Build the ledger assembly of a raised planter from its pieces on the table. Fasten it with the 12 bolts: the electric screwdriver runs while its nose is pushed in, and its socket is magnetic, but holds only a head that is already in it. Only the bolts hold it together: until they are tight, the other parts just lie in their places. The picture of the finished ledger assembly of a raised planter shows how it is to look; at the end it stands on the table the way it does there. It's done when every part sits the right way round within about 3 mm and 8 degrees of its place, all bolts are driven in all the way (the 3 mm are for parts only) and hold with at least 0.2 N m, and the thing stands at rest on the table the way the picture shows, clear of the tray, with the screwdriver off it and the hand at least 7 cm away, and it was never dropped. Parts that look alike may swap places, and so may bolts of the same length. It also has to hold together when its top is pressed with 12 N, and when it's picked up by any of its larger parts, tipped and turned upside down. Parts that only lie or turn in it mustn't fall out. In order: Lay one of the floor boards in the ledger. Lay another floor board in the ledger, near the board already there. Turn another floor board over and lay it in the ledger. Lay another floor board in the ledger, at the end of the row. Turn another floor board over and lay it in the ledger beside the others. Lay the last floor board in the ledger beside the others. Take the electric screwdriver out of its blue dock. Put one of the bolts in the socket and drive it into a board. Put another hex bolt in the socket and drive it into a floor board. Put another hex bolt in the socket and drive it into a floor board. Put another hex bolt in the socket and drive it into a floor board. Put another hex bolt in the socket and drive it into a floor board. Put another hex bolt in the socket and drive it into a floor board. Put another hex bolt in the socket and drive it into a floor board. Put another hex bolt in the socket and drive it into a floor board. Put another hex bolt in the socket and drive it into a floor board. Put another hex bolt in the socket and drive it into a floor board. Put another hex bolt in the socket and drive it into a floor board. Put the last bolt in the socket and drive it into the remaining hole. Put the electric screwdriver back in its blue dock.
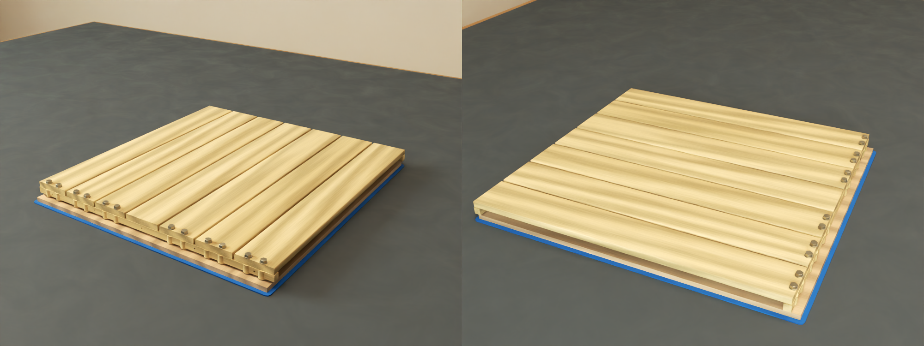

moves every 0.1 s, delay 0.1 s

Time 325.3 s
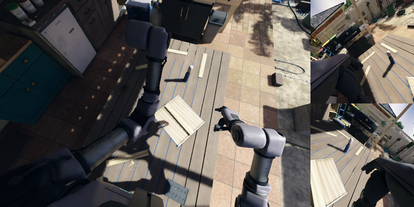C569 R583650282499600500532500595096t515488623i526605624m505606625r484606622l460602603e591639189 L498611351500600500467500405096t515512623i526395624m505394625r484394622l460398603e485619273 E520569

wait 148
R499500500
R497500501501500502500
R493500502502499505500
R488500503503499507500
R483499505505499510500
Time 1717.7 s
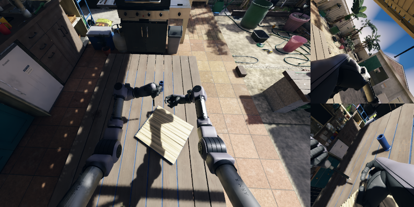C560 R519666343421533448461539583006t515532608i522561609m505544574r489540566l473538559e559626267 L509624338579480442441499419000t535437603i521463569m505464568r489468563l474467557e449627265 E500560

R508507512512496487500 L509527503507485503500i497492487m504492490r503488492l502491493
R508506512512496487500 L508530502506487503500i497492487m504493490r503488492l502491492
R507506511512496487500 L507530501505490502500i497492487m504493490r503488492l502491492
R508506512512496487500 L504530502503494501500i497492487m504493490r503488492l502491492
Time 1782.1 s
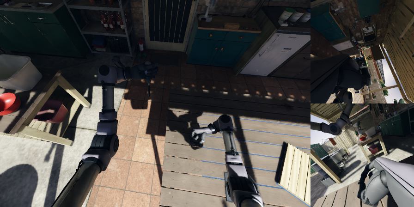C560 R553684279456545422415507553000t516541608i521552609m505544566r488542559l473539553e585649226 L501592341578469446439480424000t535437603i521463569m505464568r489467563l474467557e444627269 E500560

R471493521487511500500 Li497492488m505493490r503488492l502491492
R470493520486511500500 Li497492487m505493490r503488492l502491492
R470493520486511501500t501502499 Li497492487m505493490r503488492l502491492
R470493520486511501500 Li497492487m505493490r503488492l502491493
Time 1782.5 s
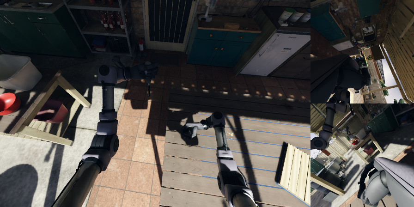C560 R538680290441525423426521564000t516541608i521552609m505544566r488542559l473539553e575650233 L501592341578469445439480424000t535437603i521463569m505464568r489467563l474467557e444627269 E500560

R471493519486511500500 Li497492488m505493490r503488492l502491493
R470493519486511500500 Li497492488m505493490r503488492l502491493
R471494519486511501500 Li497492487m505493490r503489491l502491492
R471494519486511501500 Li497492487m505493490r503489491l502491492
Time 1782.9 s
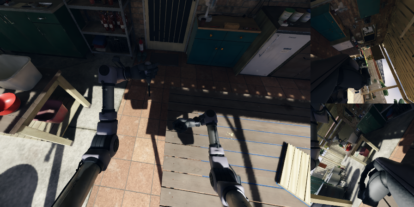C560 R526677297430510429435533568000t516541608i521552609m505544566r488542559l473539553e569650235 L501592341578469445439480424000t535437603i521463569m505464568r489467563l474467557e444627269 E500560

R470493520485512500500 Li497492487m505493490r503488492l502491492
R470493520486512500500 Li497492488m505493490r503488492l502491492
R471493519486511501500 Li497492488m505493490r503488492l502491492
R471493518486511501500 Li497492488m505493490r503488492l502491492
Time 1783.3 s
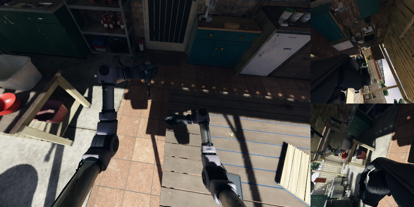C560 R513673307419495441446548569000t516541608i521552609m505544566r488542559l473539553e561651237 L501592341578469445439480424000t535437603i521463569m505464568r489467563l474467557e444627269 E500560

R471493518486511500500 Li497492488m505493490r503488492l502491493
R472494518486510500500 Li497492488m505493490r503488492l502491493
R473493517488509500500 Li497492487m505493490r503488492l502491493
R482495511492507500500 Li497492487m505493490r503488492l502491492
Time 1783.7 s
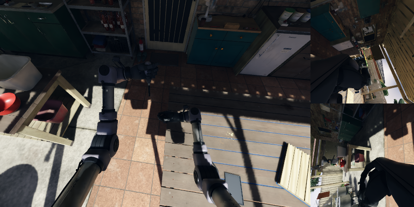C560 R500670315412483456456562565000t516541608i521552609m505544566r488542559l473539553e552651238 L501592341578469445439480424000t535437603i521463569m505464568r489467563l474467557e444627269 E500560

R492498504 Li497492487m505493490r503488492l502491492
Li497492488m505493490r503488492l502491492
Li497492488m505493490r503488492l502491492
Li497492488m505493490r503488492l502491492
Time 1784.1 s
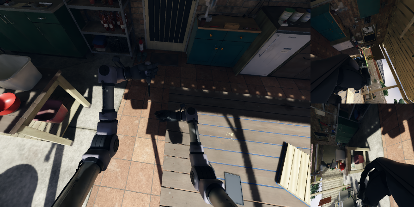C560 R497669317410481461459565564000t516541608i521552609m505544566r488542559l473539553e548651238 L501592341578469445439480424000t535437603i521463569m505464568r489467563l474467557e444627269 E500560

R500500500 Li497492487m505493490r503488492l502491492
Li497492487m505493490r503488492l502491492 B501496497
Li497492488m505493490r503488492l502491492 B504490492
Li497492488m505493490r503488492l502491492 B506484487
Li497492488m505493490r503488492l502491493 B508478482
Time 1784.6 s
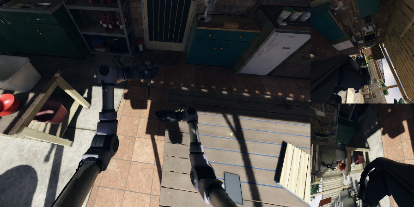C560 R498669318410480462459565564000t516541608i521552609m505544566r488542559l473539553e550651238 L502592341578470445438479424000t535437603i521463569m505464568r489467563l474467557e445627269 E500560

Rt500503499 Li497492487m505493490r503488492l502491493 B509472477
Li497492487m505493490r503488492l502491493 B511466472
Li497492487m505493490r503488492l502491492 B513461468
Li497492488m505493490r503488492l502491492 B515456465
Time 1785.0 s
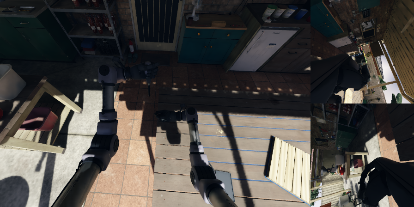C560 R503662320410480462459565564000t516541608i521552609m505544566r488542559l473539553e554644240 L507586343578470445438480424000t535437603i521463569m505464568r489467563l474467557e450620272 E500560

Li497492488m505493490r503488492l502491492 B516451460
Li497492488m505493490r503488492l502491492 B517448457
Li497492487m505493490r503488492l502491492 B518444454
Li497492487m505493490r503488492l502491492 B519440452
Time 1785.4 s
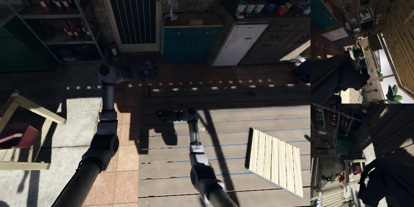C560 R512663323409481464461565565000t516541608i521552609m505544566r488542559l473539553e566645242 L517586346576469443436480426000t535437603i521463569m505464568r489467563l474467557e463621278 E500560

Li497492488m505493490r503488492l502491492 B519437449
Li497492488m505493490r503488492l502491492 B520435447
Li497492488m505493490r503488492l502491492 B521433446
Li497492487m505493490r503488492l502491492 B521433445
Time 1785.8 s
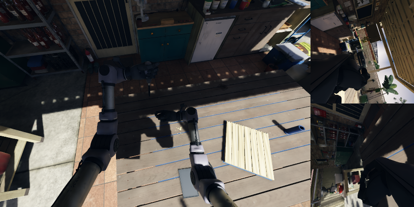C560 R505665322409481463460565564000t516541608i521552609m505544566r488542559l473539553e556647241 L510588345577469444437480425000t535437603i521463569m505464568r489467563l474467557e452623274 E500560

Li497492487m505493490r503488492l502491493 B521431444
L500500499499500501500i497492488m505493490r503488492l502491493 B521430443
Li497492488m505493490r503488492l502491493 B520433446
Li497492488m505493490r503488492l502491492 B521432445
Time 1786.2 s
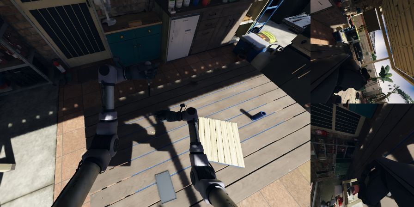C560 R505664323409481463460565564000t516541608i521552609m505544566r488542559l473539553e555646242 L509587346577469444437479425000t535437603i521463569m505464568r489467563l474467557e451622275 E500560

Li497492487m505493490r503488492l502491492 B520435447
Li497492487m505493490r503488492l502491492 B520436448
L500499500i497492487m505493490r503488492l502491492 B519440451
Li497492488m505493490r503488492l502491492 B519442452
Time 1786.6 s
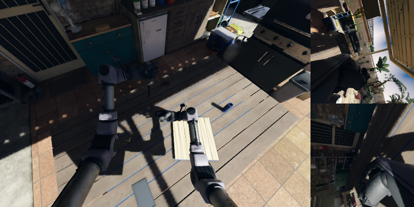C560 R506663322409481462460565564000t516541608i521552609m505544566r488542559l473539553e556646241 L510587345577469444437479425000t535437603i521463569m505464568r489467563l474467557e452622273 E500560

Li497492488m505493490r503488492l502491492 B517446456
Li497492488m505493490r503488492l502491492 B516450460
Li497492487m505493490r503488492l502491492 B515454462
Li497492487m505493490r503488492l502491492 B514459466
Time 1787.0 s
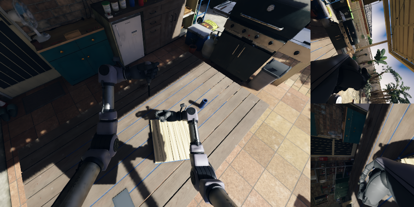C560 R501664323409481463460565564000t516541608i521552609m505544566r488542559l473539553e551646242 L505587346577469444437479425000t535437603i521463569m505464568r489467563l474467557e447622275 E500560

Li497492488m505493490r503488492l502491492 B512465471
Li497492488m505493490r503488492l502491492 B510470476
Li497492488m505493490r503488492l502491492 B508475480
Li497492487m505493490r503488492l502491492 B507481484
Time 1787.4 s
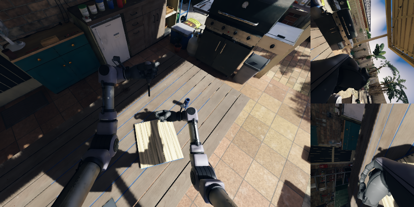C559 R507660326410481462459565564000t516541608i521552609m505544566r488542559l473539553e557643245 L510584349577469445438479424000t535437603i521463569m505464568r489467563l474467557e453619277 E500560

Li497492487m505493490r503488492l502491492 B505487489
Li497492488m505493490r503488492l502491492 B502494495
Li497492488m505493490r503488492l502491492
Li497492488m505493490r503488492l502491492
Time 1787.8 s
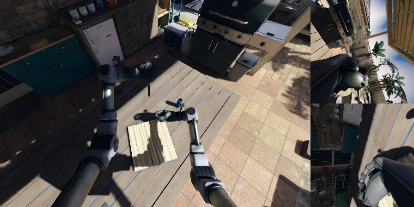C560 R498662320410481460458565563000t516541608i521552609m505544566r488542559l473539553e550645240 L502586343578469446439479424000t535437603i521463569m505464568r489467563l474467557e445621270 E500560

Li497492487m505493489r503488492l502491492
L501500500501500500500i497492487m505493489r503488492l502491492
Li497492488m505493490r503488492l502491492
L500499500i497492488m505493490r503488492l502491492
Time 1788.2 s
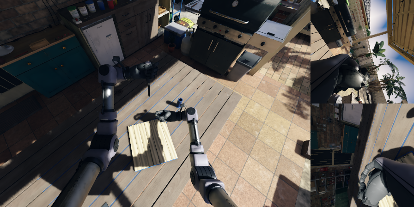C560 R498662319410481460458565563000t516541608i521552609m505544566r488542559l473539553e550645240 L501586343578469446439479423000t535437603i521463569m505464568r489467563l474467557e445621270 E500560

Li497492488m505493490r503488492l502491492
Li497492488m505493490r503488492l502491493
Li497492488m505493490r503488492l502491493
L500500500i497492488m505493490r503488492l502491492
Li497492487m505493490r503488492l502491492
Li497492487m505492490r503488492l502491492
L500499500i497492488m505492490r503488492l502491492
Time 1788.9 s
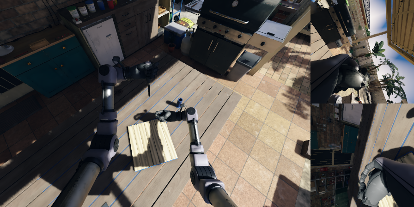C560 R498662319410481460458565563000t516541608i521552609m505544566r488542559l473539553e550645240 L501586343578469446439479423000t535437603i521463569m505464568r489467563l474467557e445621270 E500560

Li497492488m505492490r503488492l502491492
Li497492488m505493490r503488492l502491492
Li497492488m505493490r503488492l502491492
Li497492487m505493490r503488492l502491492
Li497492487m505492490r503488492l502491493
Rt501502499 Li497492488m505492490r503488492l502491493
Li497492488m505493490r503488492l502491493
Li497492488m505493490r503489492l502491492
Li497492487m505493490r503489492l502491492
Li497492487m505493490r503489492l502491492
Li497492488m505493490r503488492l502491492
Li497492488m505493490r503488492l502491492
Li497492488m505493490r503488492l502491492
Li497492487m505493490r503488492l502491492
Li497492487m505493490r503488492l502491492
Li497492488m505493490r503488492l502491492
Li497492488m505492490r503488492l502491492
Li497492488m505492490r503488492l502491493
Li497492488m505493490r503488492l502491493
Li497492487m505493490r503488492l502491492
Li497492487m505493490r503488492l502491492
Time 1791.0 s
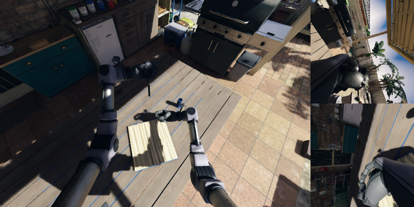C560 R498662319410481460458565563000t516541607i521552609m505544566r488542559l473539553e550645240 L501586343578469446439479423000t535437603i521463569m505464568r489467563l474467557e445621270 E500560

Li497492487m505493490r503488492l502491492
Li497492488m505493490r503488492l502491492
Li497492488m505493490r503488492l502491492
Li497492488m505493490r503488492l502491492
Li497492488m505492490r503488492l502491492
Li497492487m505492490r503488492l502491492
Li497492487m505493490r503488492l502491492
Li497492488m505493490r503488492l502491493
Li497492488m505493490r503488492l502491493
Li497492488m505492490r503488492l502491493
Li497492487m505493490r503488492l502491492
Li497492487m505493490r503489492l502491492
Li497492487m505493490r503489492l502491492
Li497492488m505493490r503488492l502491492
Li497492488m505492490r503488492l502491492
Li497492488m505492490r503488492l502491492
Li497492488m505493490r503488492l502491492
Li497492488m505493490r503488492l502491492
Li497492487m505493490r503488492l502491492
Li497492487m505492490r503488492l502491493
Li497492488m505492490r503488492l502491493
Li497492488m505493490r503488492l502491493
Li497492488m505493490r503488492l502491492
Li497492487m505493490r503488492l502491492
Li497492487m505493490r503488492l502491492
Li497492488m505493490r503488492l502491492
Li497492488m505493490r503488492l502491492
Li497492488m505493490r503488492l502491492
Li497492487m505492490r503488492l502491492
Li497492487m505492490r503488492l502491492
Li497492488m505493490r503488492l502491492
Li497492488m505493490r503488492l502491492
Li497492488m505493490r503488492l502491492
Li497492487m505493490r503488492l502491493
Li497492487m505492490r503488492l502491493
R499499502501501500500 L501502500i497492488m505492490r503488492l502491493
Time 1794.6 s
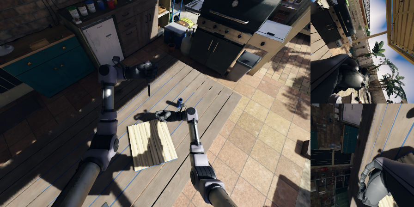C560 R498662319410481460458565563000t516541607i521552609m505544566r488542559l473539553e550645240 L501586343578469446439479423000t535437603i521463569m505464568r489467563l474467557e445621270 E500560

R494495510503505500500 L502513498500498501500i497492488m505493490r503488492l502491492
R489491518504508499500 L503524495501496502500i497492488m505493490r503489492l502491492
R487488520505510499500 L505530493501496502500i497492487m505493490r503489492l502491492
R487487519505510499500 L507530493501496502500i497492487m505493490r503488492l502491492
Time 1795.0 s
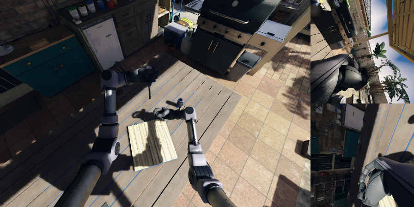C560 R494660325407483467464562569000t516541607i521552609m505544566r488542559l473539553e548644241 L502593342581471449442479421000t535437603i521463569m505464568r489467563l474467557e446624268 E500560

R492487514503507499500 L506528494500496501500i497492488m505493490r503488492l502491492
R496488509502504500500 L504524495500496501500i497492488m505493490r503488492l502491492
R499494504 L502512497i497492488m505493490r503488492l502491492
L501503499i497492488m505493490r503488492l502491492
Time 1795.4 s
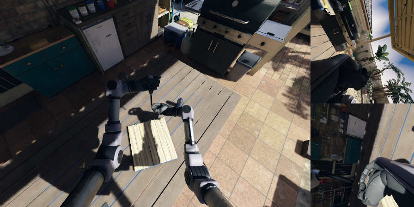C560 R491655331404485475471559575000t516541607i521552609m505544566r488542559l473539553e543644241 L505604339584472454447479418000t535437603i521463569m505464568r489467563l474467557e449631261 E500560

Li497492487m505493490r503488492l502491492
Li497492487m505493490r503488492l502491493
Li497492488m505492490r503488492l502491493
Li497492488m505492490r503488492l502491493
Li497492488m505493490r503488492l502491492
Li497492487m505493490r503488492l502491492
Li497492487m505493490r503488492l502491492
Li497492488m505493490r503488492l502491492
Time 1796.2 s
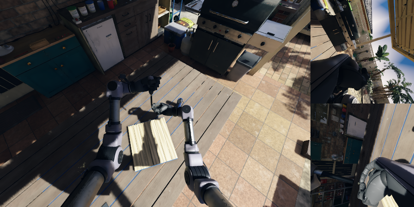C560 R491655331404485475471559575000t516541607i521552609m505544566r488542559l473539553e543644241 L505604339584472453447479418000t535437603i521463569m505464568r489467563l474467557e449631260 E500560

Li497492488m505493490r503488492l502491492
Li497492488m505493490r503488492l502491492
Li497492487m505493490r503488492l502491492
Li497492487m505493490r503488492l502491492
Li497492488m505493490r503488492l502491492
Li497492488m505493490r503488492l502491492
Li497492488m505493490r503488492l502491493
Li497492487m505493490r503488492l502491493
Li497492487m505493490r503488492l502491493
Li497492488m505493490r503488492l502491492
Li497492488m505493490r503488492l502491492
Li497492488m505493490r503488492l502491492
Li497492487m505493490r503488492l502491492
Li497492487m505493490r503488492l502491492
Li497492488m505493490r503488492l502491492
Li497492488m505493490r503488492l502491492
Li497492488m505493490r503488492l502491492
Li497492487m505493490r503488492l502491492
Li497492487m505493490r503488492l502491493
Li497492488m505493490r503488492l502491493
Li497492488m505493490r503488492l502491493
Li497492488m505493490r503488492l502491492
Li497492487m505493490r503488492l502491492
Li497492487m505493490r503488492l502491492
Li497492488m505493490r503488492l502491492
Li497492488m505493490r503488492l502491492
Li497492488m505493490r503488492l502491492
Li497492487m505493490r503488492l502491492
Li497492487m505493490r503488492l502491492
Li497492488m505493490r503488492l502491492
Li497492488m505493490r503488492l502491493
Li497492488m505493490r503488492l502491493
Li497492487m505493490r503488492l502491493
Li497492487m505493490r503489492l502491492
Li497492487m505493490r503489492l502491492
Li497492488m505493490r503488492l502491492
Li497492488m505493490r503488492l502491492
Li497492488m505493490r503488492l502491492
Li497492488m505493490r503488492l502491492
Li497492488m505493490r503488492l502491492
Li497492487m505493490r503488492l502491493
Li497492487m505493490r503488492l502491493
R500499500 Li497492488m505493490r503488492l502491493
R499496501 Li497492488m505493490r503488492l502491492
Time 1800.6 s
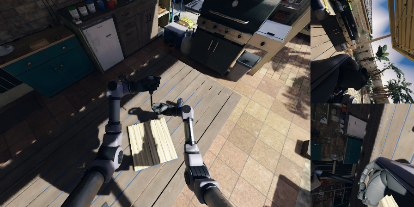C560 R491655331404485475471559575000t516541607i521552609m505544566r488542559l473539553e543644241 L505604339584472453447479418000t535437603i521463569m505464568r489467563l474467557e449631260 E500560

R499493502 Li497492488m505493490r503488492l502491492
R499491503 Li497492487m505493490r503488492l502491492
R500492503 Li497492487m505493490r503488492l502491492
Li497492488m505493490r503488492l502491492
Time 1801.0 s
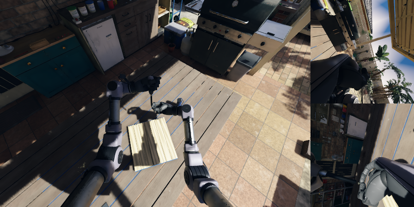C560 R491652331404485475471559575000t516541607i521552609m505544566r488542559l473539553e543643241 L505604339584472453447479418000t535437603i521463569m505464568r489467563l474467557e449631260 E500560

Li497492488m505493490r503488492l502491492
Li497492488m505493490r503488492l502491492
Li497492488m505493490r503488492l502491492
Li497492487m505493490r503488492l502491493
Li497492487m505493490r503488492l502491493
Li497492488m505493490r503488492l502491493
Li497492488m505493490r503488492l502491492
Li497492488m505493490r503488492l502491492
Li497492487m505493490r503488492l502491492
Li497492487m505493490r503488492l502491492
Li497492488m505493490r503488492l502491492
R499499500 Li497492488m505493490r503488492l502491492
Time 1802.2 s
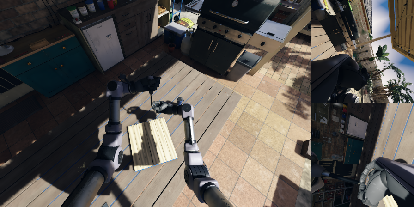C560 R491651332404485475471559575000t516541607i521552609m505544566r488542559l473539553e543643242 L505604339584472453447479418000t535437603i521463569m505464568r489467563l474467557e449631260 E500560

R499497501 Li497492488m505493490r503488492l502491492
R499497501 Li497492487m505493490r503488492l502491493
Li497492487m505493490r503488492l502491493
Rt502503499 Li497492488m505493490r503488492l502491493
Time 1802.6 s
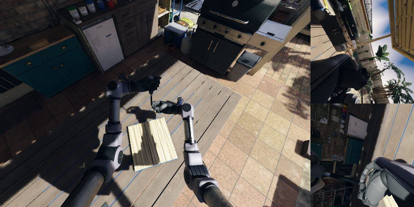C560 R491651332404485475471559575000t516541607i521552609m505544566r488542559l473539553e543643242 L505604339584472453447479418000t535437603i521463569m505464568r489467563l474467557e449631260 E500560

Li497492488m505493490r503488492l502491492
Li497492488m505493490r503488492l502491492
Li497492487m505493490r503488492l502491492
Rt501503499 Li497492487m505493490r503488492l502491492
Li497492488m505493490r503488492l502491492
Li497492488m505493490r503488492l502491492
Li497492488m505493490r503488492l502491492
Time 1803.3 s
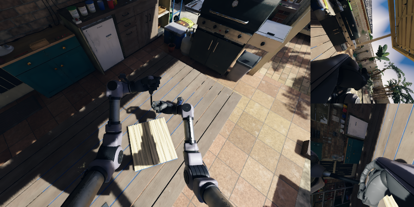C560 R491651332404485475471559575000t516541608i521552609m505544566r488542559l473539553e542643242 L505604339584472453447478418000t535437603i521463569m505464568r489467563l474467557e449631260 E500560

Li497492487m505493490r503488492l502491492
Li497492487m505493490r503488492l502491493
Li497492488m505493490r503488492l502491493
Li497492488m505493490r503488492l502491493
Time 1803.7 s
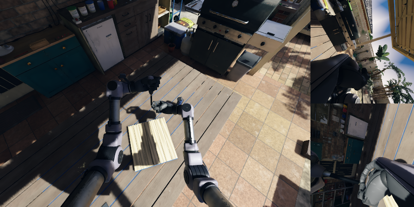C560 R491651332404485475471559575000t516541608i521552609m505544566r488542559l473539553e542643242 L505604339584472453447478418000t535437603i521463569m505464568r489467563l474467557e449631260 E500560

Li497492488m505493490r503488492l502491492
Li497492487m505493490r503488492l502491492
Li497492487m505493490r503488492l502491492
Li497492488m505493490r503488492l502491492
Li497492488m505493490r503488492l502491492
Li497492488m505493490r503488492l502491492
Li497492487m505493490r503488492l502491492
Li497492487m505493490r503488492l502491492
Li497492488m505493490r503488492l502491493
Li497492488m505493490r503488492l502491493
Li497492488m505493490r503488492l502491493
Li497492487m505493490r503488492l502491492
Li497492487m505493490r503488492l502491492
Li497492488m505493490r503488492l502491492
Li497492488m505493490r503488492l502491492
Li497492488m505493490r503488492l502491492
Li497492487m505493490r503488492l502491492
Li497492487m505493490r503488492l502491492
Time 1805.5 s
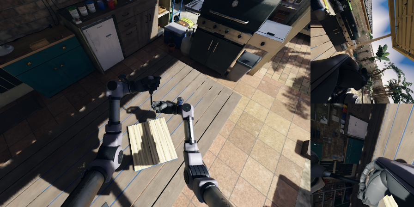C560 R491651332404485475471559575000t516541608i521552609m505544566r488542559l473539553e542643242 L505604339584472453447478418000t535437603i521463569m505464568r489467563l474467557e449631260 E500560

Li497492488m505493490r503488492l502491492
Li497492488m505493490r503488492l502491492
R500501500 Li497492488m505493490r503488492l502491493
R501502500 Li497492488m505493490r503488492l502491493
Li497492487m505493490r503488492l502491493
R500501500 Li497492487m505493490r503488492l502491492
Li497492487m505493490r503488492l502491492
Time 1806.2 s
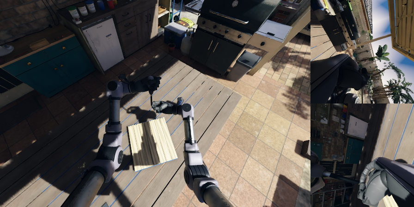C560 R491651332404485475471559575000t516541608i521552609m505544566r488542559l473539553e543643242 L505605339584472453447478418000t535437603i521463569m505464568r489467563l474467557e449631260 E500560

Li497492488m505493490r503488492l502491492
Li497492488m505493490r503488492l502491492
Li497492488m505493490r503488492l502491492
Li497492487m505493490r503488492l502491492
Li497492487m505493490r503488492l502491492
Li497492488m505493490r503488492l502491493
Li497492488m505493490r503488492l502491493
Li497492488m505493490r503488492l502491493
Li497492487m505493490r503488492l502491492
Li497492487m505493490r503488492l502491492
Li497492488m505493490r503488492l502491492
Li497492488m505493490r503488492l502491492
Li497492488m505493490r503488492l502491492
R500499501 Li497492487m505493490r503488492l502491492
R501497502 Li497492487m505493490r503488492l502491492
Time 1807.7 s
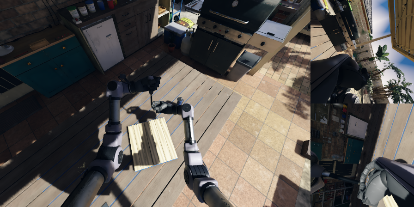C560 R491651332404485475471559575000t516541608i521552609m505544566r488542559l473539553e543643242 L505604339584472453447479418000t535437603i521463569m505464568r489467563l474467557e449631260 E500560

R501497502 Li497492488m505493490r503488492l502491493
Li497492488m505493490r503488492l502491493
L500500500500500501500i497492488m505493490r503488492l502491493
Li497492487m505493490r503488492l502491492
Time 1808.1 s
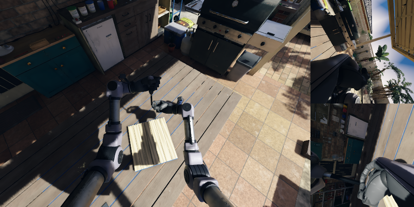C560 R491650332404485475471559575000t516541608i521552609m505544566r488542559l473539553e543643242 L505604339584472453447479418000t535437603i521463569m505464568r489467563l474467557e449631260 E500560

Li497492487m505493490r503489492l502491492
Li497492488m505493490r503489492l502491492
Li497492488m505493490r503488492l502491492
Li497492488m505493490r503488492l502491492
Li497492488m505493490r503488492l502491492
Li497492488m505493490r503488492l502491492
Li497492488m505493490r503488492l502491492
Li497492488m505493490r503488492l502491492
Li497492488m505493490r503488492l502491492
Li497492488m505493490r503488492l502491492
Li497492487m505493490r503488492l502491492
Li497492487m505493490r503488492l502491492
Li497492488m505493490r503488492l502491492
Li497492488m505493490r503488492l502491492
Li497492488m505493490r503488492l502491492
Li497492488m505493490r503488492l502491492
Li497492488m505493490r503488492l502491492
Li497492488m505493490r503488492l502491492
Li497492488m505493490r503488492l502491492
Li497492488m505493490r503488492l502491492
Li497492487m505493490r503488492l502491492
Li497492487m505493490r503488492l502491492
Li497492488m505493490r503488492l502491492
Li497492488m505493490r503488492l502491492
Li497492488m505493490r503488492l502491492
Li497492488m505493490r503488492l502491492
Li497492488m505493490r503488492l502491492
Li497492488m505493490r503488492l502491492
Li497492488m505493490r503488492l502491492
Rt501502499i500498498 Li497492488m505493490r503488492l502491492
Rt500501500i500499500 Li497492487m505493490r503488492l502491492
Rt500499500i500501500 Li497492487m505493490r503488492l502491493
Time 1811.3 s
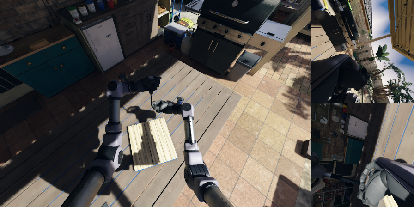C560 R491650332404485475471559575000t516541608i521552609m505544566r488542559l473539553e543643242 L505604339584472453447479418000t535437603i521463569m505464568r489467563l474467557e449631260 E500560

Li497492488m505493490r503488492l502491493
Rt500498500i500501500 Li497492488m505493490r503488492l502491493
Rt500498500i500502500 Li497492488m505493490r503488492l502491492
Rt500496500i500504500 Li497492487m505493490r503488492l502491492
Rt500496500i500505500m500500501r500500501l500500501 Li497492487m505493490r503488492l502491492
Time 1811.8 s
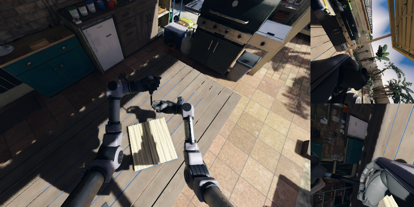C560 R491650332404485475471559575000t516539608i522554609m505544566r488542559l473539553e543643242 L505605339584472453447478418000t535437603i521463569m505464568r489467563l474467557e449631260 E500560

Rt500496500m500500504r500499503l500499503 Li497492488m505493490r503488492l502491492
Rm500500506r500499505l500499504 Li497492488m505493490r503488492l502491492
R502501500t499498500i500502500m500500506r500499505l500499504 Li497492488m505493490r503488492l502491492
R505503501t499497500i500502500l500499503 Li497492487m505493490r503488492l502491492
